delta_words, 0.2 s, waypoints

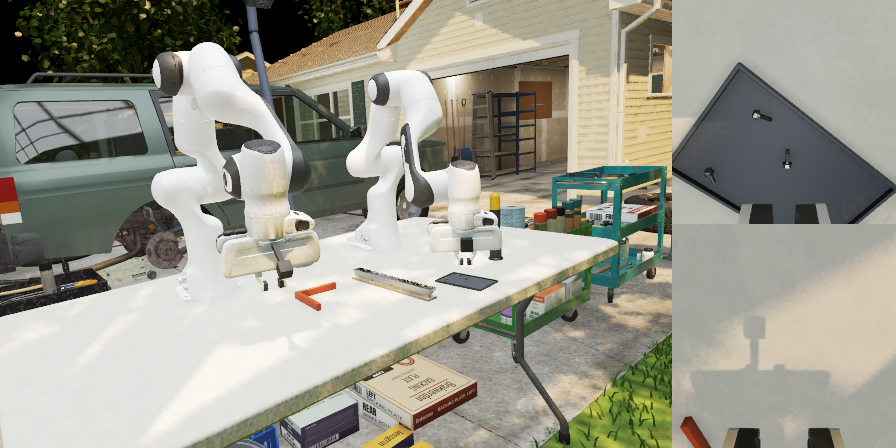R -151 287 922, -5 99 12, -92 0 -39, 24. L 345 386 1318, 2 100 10, 99 0 -15, 11. Camera 447, -1 19 98, 100 8 0

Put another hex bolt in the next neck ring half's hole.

R right 0 tipaway 0 L right 1 down 16 near 6 cw 2
